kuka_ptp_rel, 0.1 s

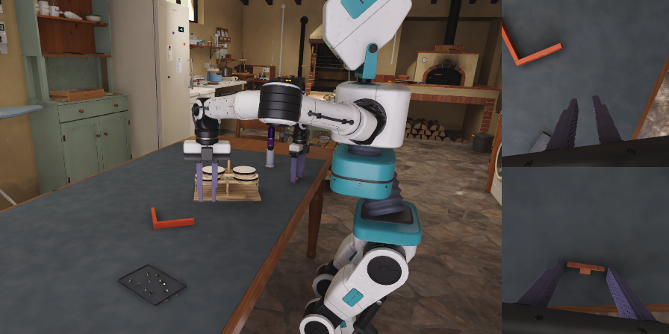R joints 96 80 -121 123 -103 69 -125, 330 -363 774, 0 0 -100, -18 -98 0, 78. L joints 115 59 -120 101 101 -80 153, 460 330 907, 0 0 -100, -91 -42 0, 27. Torso joints 325. Base. Camera 24 1240 1311, 30 -91 -29, -94 -33 4

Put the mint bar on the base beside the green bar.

R: PTP_REL {A1 -0.01, A2 0.05, A3 0.01, A4 -0.01, A5 0.03, A6 -0.05, A7 -0.08}
R: GRIP(53.7)
